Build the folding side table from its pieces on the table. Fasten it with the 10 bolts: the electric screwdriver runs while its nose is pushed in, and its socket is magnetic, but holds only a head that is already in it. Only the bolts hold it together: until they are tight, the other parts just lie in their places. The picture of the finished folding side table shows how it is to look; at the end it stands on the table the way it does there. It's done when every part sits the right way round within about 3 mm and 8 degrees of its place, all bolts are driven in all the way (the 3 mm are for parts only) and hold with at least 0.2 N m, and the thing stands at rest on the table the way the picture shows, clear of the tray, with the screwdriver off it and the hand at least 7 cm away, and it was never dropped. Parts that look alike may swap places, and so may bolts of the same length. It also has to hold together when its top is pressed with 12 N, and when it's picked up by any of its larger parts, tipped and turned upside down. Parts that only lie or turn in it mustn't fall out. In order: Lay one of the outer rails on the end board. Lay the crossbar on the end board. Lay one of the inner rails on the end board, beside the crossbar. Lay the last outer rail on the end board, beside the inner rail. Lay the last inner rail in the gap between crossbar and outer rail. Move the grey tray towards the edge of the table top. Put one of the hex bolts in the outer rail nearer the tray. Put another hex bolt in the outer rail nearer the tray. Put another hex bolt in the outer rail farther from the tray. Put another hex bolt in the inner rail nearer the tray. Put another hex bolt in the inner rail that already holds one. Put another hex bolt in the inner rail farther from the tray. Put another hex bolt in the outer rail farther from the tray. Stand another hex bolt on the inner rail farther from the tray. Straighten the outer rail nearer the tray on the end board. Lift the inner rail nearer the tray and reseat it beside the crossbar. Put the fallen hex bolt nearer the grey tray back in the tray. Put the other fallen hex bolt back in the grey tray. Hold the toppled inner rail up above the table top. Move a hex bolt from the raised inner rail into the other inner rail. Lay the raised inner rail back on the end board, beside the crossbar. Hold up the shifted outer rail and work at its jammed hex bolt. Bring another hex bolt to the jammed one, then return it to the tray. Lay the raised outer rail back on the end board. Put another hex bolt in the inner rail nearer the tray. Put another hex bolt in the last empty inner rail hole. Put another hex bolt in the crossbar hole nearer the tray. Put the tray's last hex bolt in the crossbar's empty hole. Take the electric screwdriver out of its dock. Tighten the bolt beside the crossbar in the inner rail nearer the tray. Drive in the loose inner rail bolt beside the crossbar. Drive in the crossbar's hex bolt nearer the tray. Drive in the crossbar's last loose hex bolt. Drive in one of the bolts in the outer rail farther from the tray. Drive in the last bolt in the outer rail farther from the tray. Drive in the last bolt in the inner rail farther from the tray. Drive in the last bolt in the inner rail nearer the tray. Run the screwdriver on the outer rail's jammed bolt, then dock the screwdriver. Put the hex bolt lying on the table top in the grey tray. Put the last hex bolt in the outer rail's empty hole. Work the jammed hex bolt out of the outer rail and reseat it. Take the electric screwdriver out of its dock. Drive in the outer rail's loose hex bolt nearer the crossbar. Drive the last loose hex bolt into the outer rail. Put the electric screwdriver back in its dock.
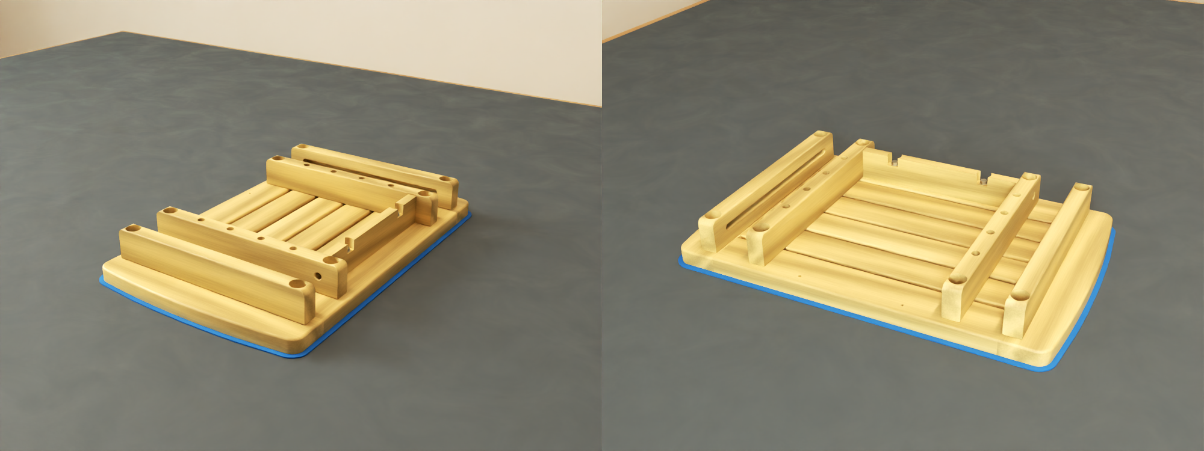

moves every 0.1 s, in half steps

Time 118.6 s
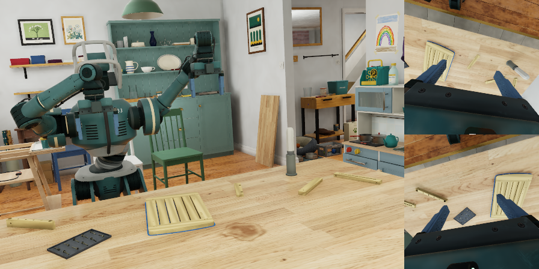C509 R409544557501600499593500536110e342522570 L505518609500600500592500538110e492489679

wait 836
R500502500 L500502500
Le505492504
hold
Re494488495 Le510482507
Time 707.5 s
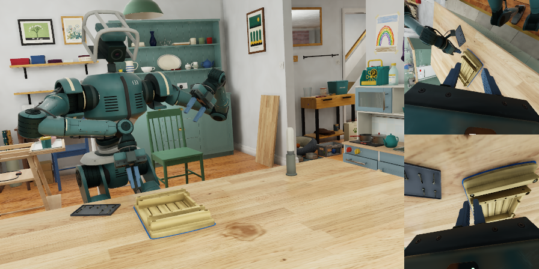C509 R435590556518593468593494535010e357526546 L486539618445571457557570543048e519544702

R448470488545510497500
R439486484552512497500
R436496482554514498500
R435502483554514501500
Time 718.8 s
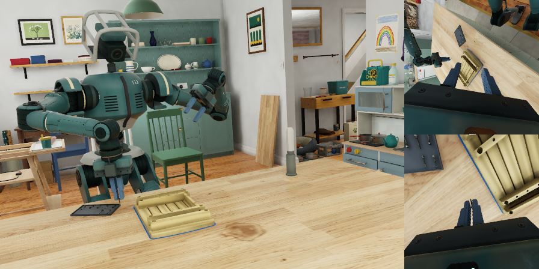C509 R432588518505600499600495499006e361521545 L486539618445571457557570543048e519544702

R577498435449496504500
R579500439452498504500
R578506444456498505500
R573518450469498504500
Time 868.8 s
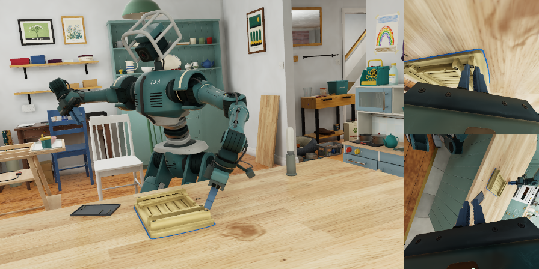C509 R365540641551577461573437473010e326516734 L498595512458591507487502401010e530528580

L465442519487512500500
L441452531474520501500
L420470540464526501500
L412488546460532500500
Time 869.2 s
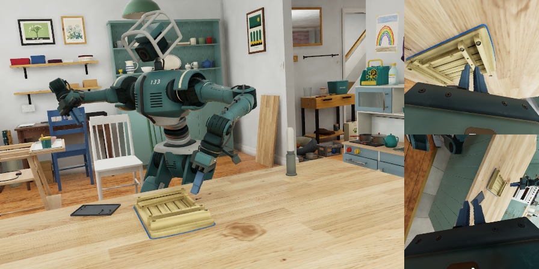C509 R365540641551577461573437473010e326516734 L486586518459591497473484405010e540522586

L411494548457534497500
L411498551455536496500
L409500554455536493500
L410504555457534490500
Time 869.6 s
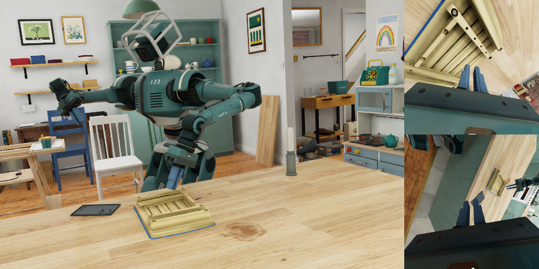C509 R365540641551577461573437473010e326516734 L467585528459589477449458425010e544521589

L410504552457534487500e482506487
L412504549455532486500
L412506549455532483500
L413510552456530479500
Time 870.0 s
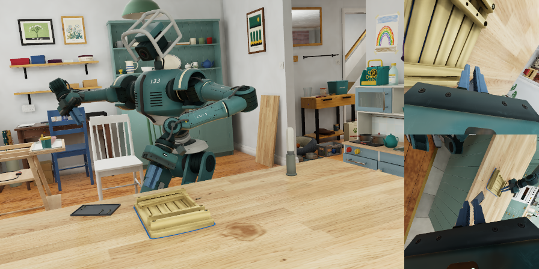C509 R365540641551577461573437473010e326516734 L448586540461583459429445456010e538524585

L410506549456530479500e432538464
L412506549455528476500
L414506547455526473500
L415510549459526471500
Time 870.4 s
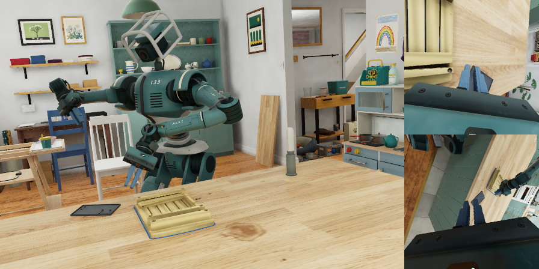C509 R365539641551577461573437473010e326516734 L429588551465573441413451491010e521533578

L416514551459524469500
L416514551459522469500
L414516550460520467500e370532499
L415518549463518467500
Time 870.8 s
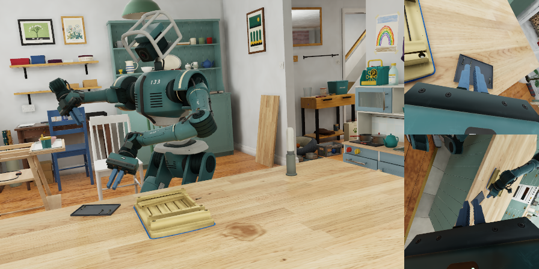C509 R365539641551577461573437473010e326516734 L410591562470561427405474518010e495542575

L414522550467516467500
L422530549475512473500
L433532545483508482500
L452532534492504491500
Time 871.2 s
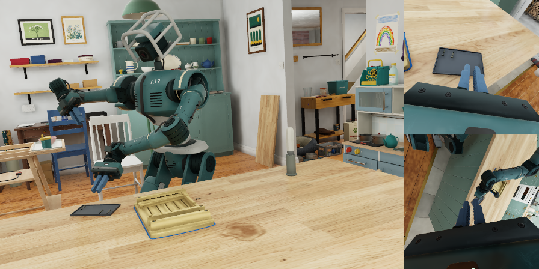C509 R365540641551577461573437473010e326516734 L393597572474551418404498529010e471548581

L473528519
L487518508
hold
hold
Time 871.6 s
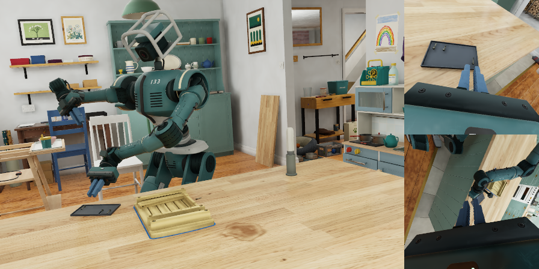C509 R365540641551577461573437473010e326516734 L389601574474550418405500530010e466551585

L500500500500500500500
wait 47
L501500498
L494502488500502500500
L484506475500504500500
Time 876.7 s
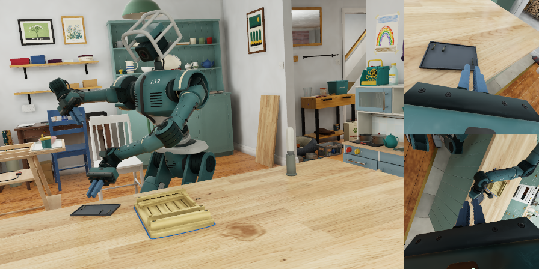C509 R365540641551577461573437473010e326516734 L388601573473550418405500531010e466550584

L481510465
L485512464
L489514469
L493514477
